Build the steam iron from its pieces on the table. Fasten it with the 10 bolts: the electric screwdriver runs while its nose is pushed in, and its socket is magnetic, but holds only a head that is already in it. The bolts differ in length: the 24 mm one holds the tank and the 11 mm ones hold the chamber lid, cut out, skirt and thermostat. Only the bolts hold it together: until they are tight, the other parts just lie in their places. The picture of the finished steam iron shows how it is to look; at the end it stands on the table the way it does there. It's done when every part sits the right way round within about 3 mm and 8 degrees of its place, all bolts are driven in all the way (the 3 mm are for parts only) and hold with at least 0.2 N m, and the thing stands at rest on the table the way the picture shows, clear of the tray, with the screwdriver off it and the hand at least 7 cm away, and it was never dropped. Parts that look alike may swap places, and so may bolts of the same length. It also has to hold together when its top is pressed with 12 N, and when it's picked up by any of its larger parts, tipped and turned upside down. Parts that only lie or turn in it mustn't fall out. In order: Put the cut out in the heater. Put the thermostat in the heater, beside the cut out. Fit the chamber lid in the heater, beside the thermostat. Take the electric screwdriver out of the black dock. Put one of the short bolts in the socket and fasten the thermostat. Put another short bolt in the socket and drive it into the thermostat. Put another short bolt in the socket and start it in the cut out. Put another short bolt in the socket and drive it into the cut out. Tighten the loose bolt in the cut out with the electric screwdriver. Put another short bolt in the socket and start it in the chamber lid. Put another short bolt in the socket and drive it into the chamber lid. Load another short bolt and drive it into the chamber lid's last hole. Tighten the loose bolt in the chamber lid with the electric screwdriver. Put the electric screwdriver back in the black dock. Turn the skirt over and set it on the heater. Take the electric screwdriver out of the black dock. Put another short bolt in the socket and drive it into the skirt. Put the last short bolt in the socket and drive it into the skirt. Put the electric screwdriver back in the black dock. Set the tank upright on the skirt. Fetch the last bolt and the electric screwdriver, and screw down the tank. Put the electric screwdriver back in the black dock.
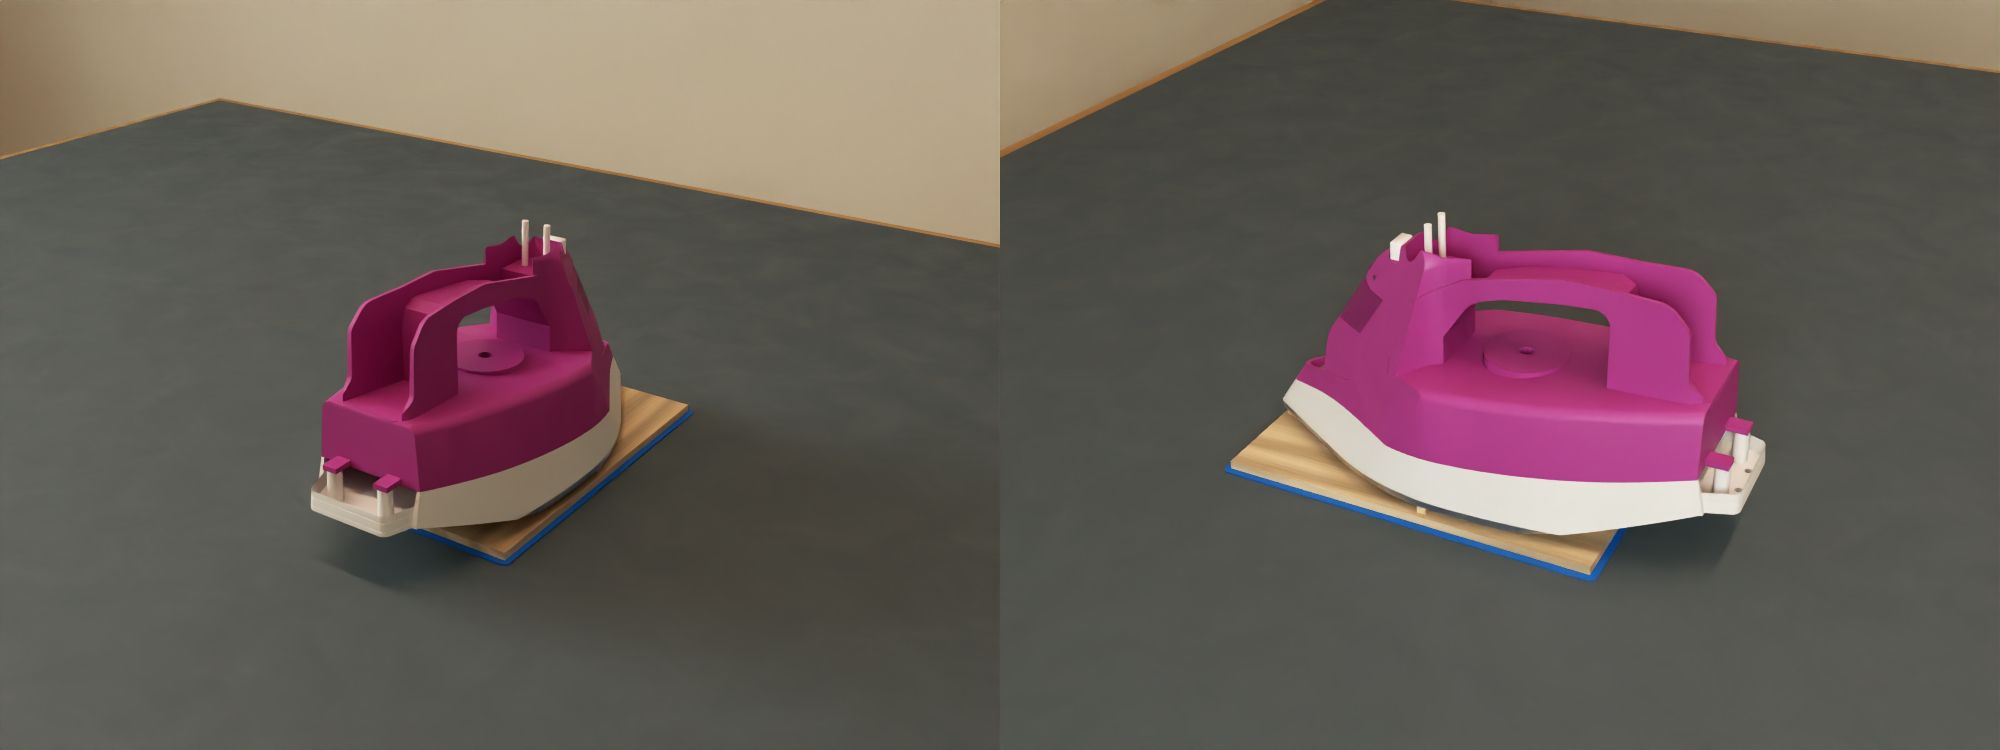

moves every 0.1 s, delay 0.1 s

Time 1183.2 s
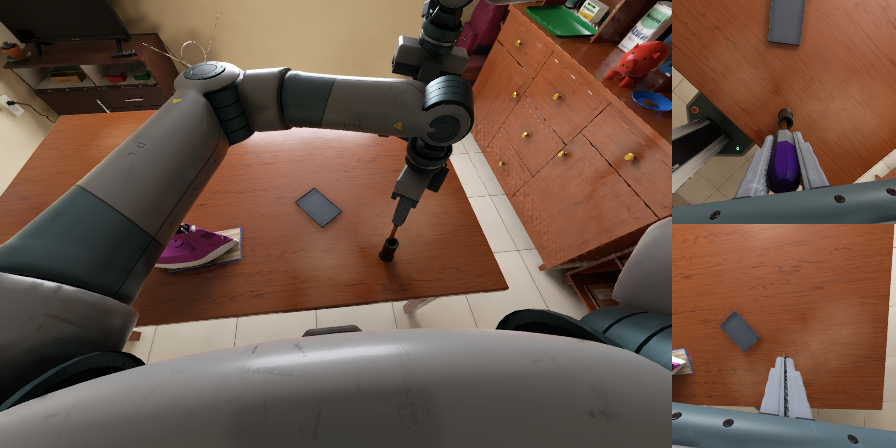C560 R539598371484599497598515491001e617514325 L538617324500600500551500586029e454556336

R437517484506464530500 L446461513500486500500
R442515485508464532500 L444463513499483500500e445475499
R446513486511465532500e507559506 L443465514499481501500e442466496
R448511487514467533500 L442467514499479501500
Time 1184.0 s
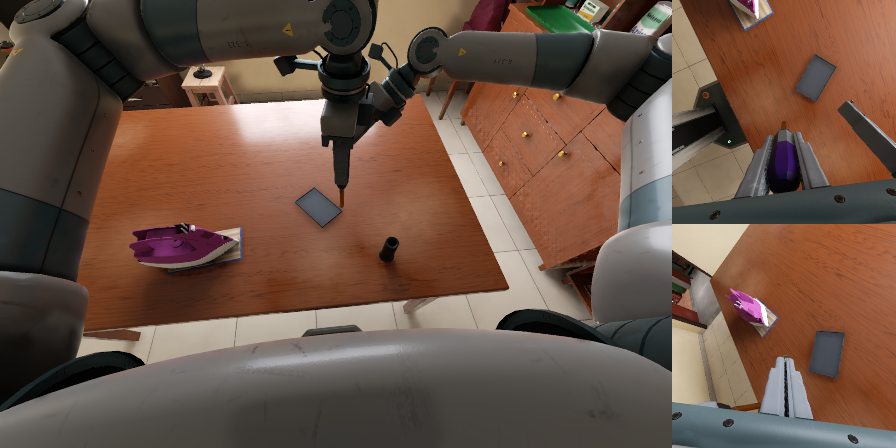C560 R500608362432571482546560566001e618548331 L503593334501600500512500599029e418538334

R447510488525478536500 L441472516499475501500
R445510487526481536500 L440473516500475501500
R442511486527485535500 L439474515500477501500e449476473
R439512484526488534500 L439475515500479501500e451475470
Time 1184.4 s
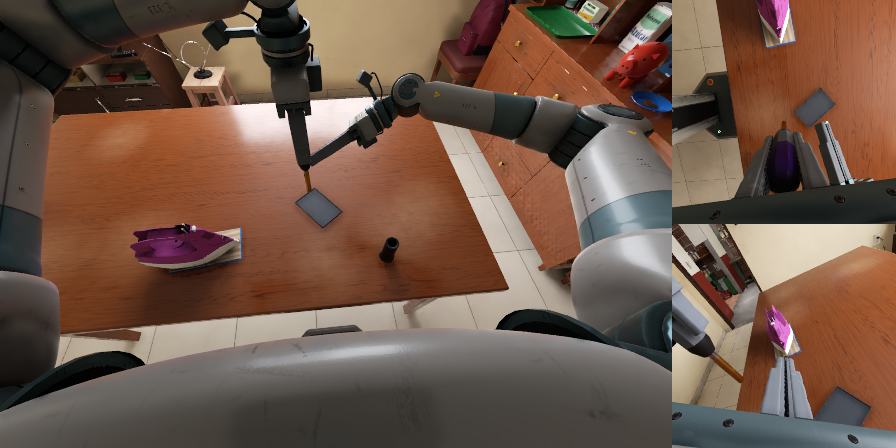C560 R483612359414546476501548588001e613574330 L483585339501600499482501598029e400533328

R437512484524491531500 L439477515500482500500
R438513484521494527500 L438479514500485500500
R444510486518496521500 L439484514500488500500
R451508487514498516500 L442490513500490501500
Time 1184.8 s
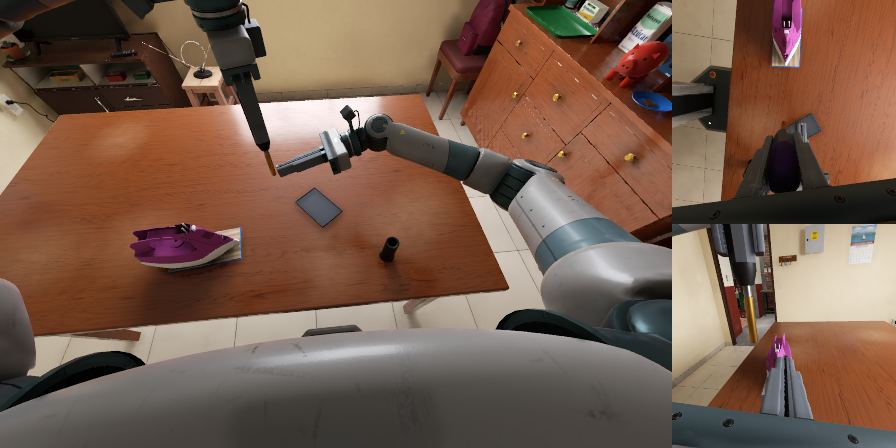C560 R463616354405519474477517596001e598601326 L463577345501600499460502592029e384526318

R463505489509499510500 L455500510500492501500e474504481
R473503491 L472509506
R484501494502500502500 L488515502500497501500
R491500497 L497516500
